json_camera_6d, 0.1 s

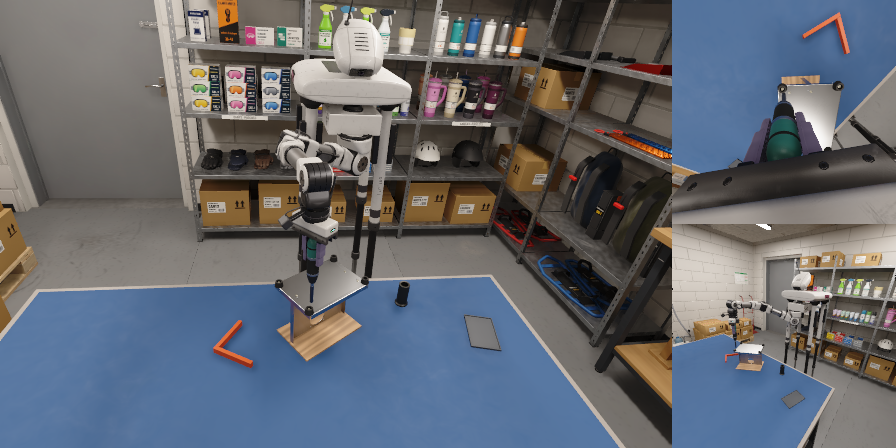R -58 87 988, -6 86 50, -79 -35 50, 32. Base. Camera 1700, 7 -86 -50
{"arm": {"position": [-0.058, 0.087, 0.988], "rotation": [-0.609, 0.364, -0.705, -0.791, -0.350, 0.503], "gripper": 0.032}, "base": [0.000, 0.000, 0.000]}

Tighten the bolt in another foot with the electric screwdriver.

{"arm": {"position": [-0.058, 0.086, 0.988], "rotation": [-0.608, 0.363, -0.706, -0.792, -0.349, 0.502], "gripper": 0.001}, "base": [0.000, 0.000, 0.000]}
